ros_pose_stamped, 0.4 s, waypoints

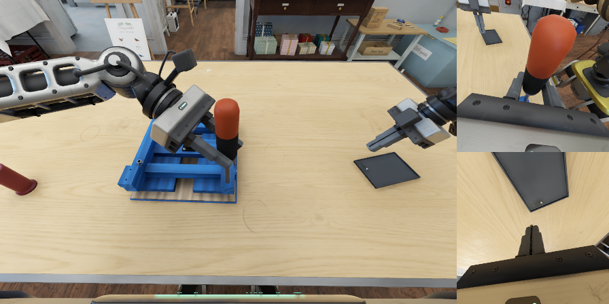R 426 -398 79, 2 42 -91, -100 -1 -2, 2. L 306 -3 205, -37 -79 -49, -91 42 0, 36. Base. Head 0 52. Camera 115 0 450, 62 0 -79, 0 -100 0
right_pose: {position: {x: 0.4256, y: -0.3983, z: 0.0790}, orientation: {x: -0.694, y: 0.687, z: 0.146, w: 0.160}}
right_gripper: {position: 0.0017}
left_pose: {position: {x: 0.3064, y: -0.0025, z: 0.2046}, orientation: {x: 0.464, y: -0.726, z: 0.272, w: 0.428}}
left_gripper: {position: 0.0358}
base: {forward: 0.0000, left: 0.0000, turn_left: 0.000}
head: {pan: 0.001, tilt: 0.909}

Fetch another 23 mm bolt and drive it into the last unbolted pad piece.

right_pose: {position: {x: 0.4403, y: -0.3441, z: 0.0941}, orientation: {x: -0.830, y: 0.465, z: 0.140, w: 0.275}}
right_gripper: {position: 0.0000}
left_pose: {position: {x: 0.3058, y: -0.0029, z: 0.2014}, orientation: {x: 0.469, y: -0.723, z: 0.272, w: 0.429}}
left_gripper: {position: 0.0262}
base: {forward: -0.0003, left: 0.0000, turn_left: 0.000}
